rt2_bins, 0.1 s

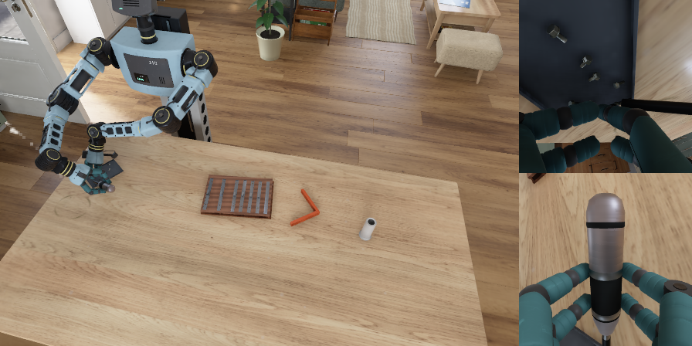R 550 -74 89, -20 60 -78, 90 -20 -38, 25, tips 18 -21 131, 19 21 130, -19 21 130, -19 -21 130. L 482 -198 25, 52 -19 -83, 68 68 26, 0, tips 2 -3 131, 19 -13 105, -19 -13 106, -19 13 106. Base. Camera 1204 741 1166, -62 -15 -77, -23 97 -1

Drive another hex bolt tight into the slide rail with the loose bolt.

0 128 128 128 128 128 128 231 128 128 128 128 128 128 128 128 128 128 128 128 128 128 128 128 128 128 255 128 128 128 128 128 128 128 128 128 128 128 128 128 128 128
